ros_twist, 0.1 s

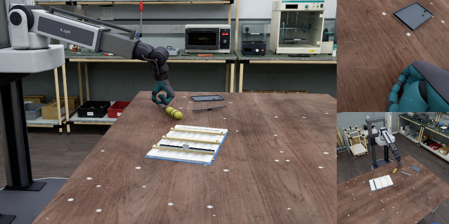R 606 -33 772, -49 -2 -87, 76 47 -44, 0, tips 18 43 103, 20 53 102, 7 33 70, -8 29 65, -17 31 57. Base. Camera 789 -1597 1165, -8 96 -26, 100 8 0

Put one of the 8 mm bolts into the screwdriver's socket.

twist: {linear: {x: 0.000, y: -0.003, z: -0.009}, angular: {x: 0.15, y: -0.38, z: 0.00}}
gripper: {position: 0.000}
thumb: {thumb_x: 0.000, thumb_y: 0.000, thumb_z: 0.000}
index: {index_x: 0.000, index_y: 0.000, index_z: 0.000}
middle: {middle_x: 0.000, middle_y: 0.000, middle_z: 0.020}
ring: {ring_x: -0.010, ring_y: -0.002, ring_z: 0.013}
little: {little_x: 0.001, little_y: -0.001, little_z: 0.021}
cmd_vel: {linear: {x: 0.000, y: 0.000}, angular: {z: 0.00}}
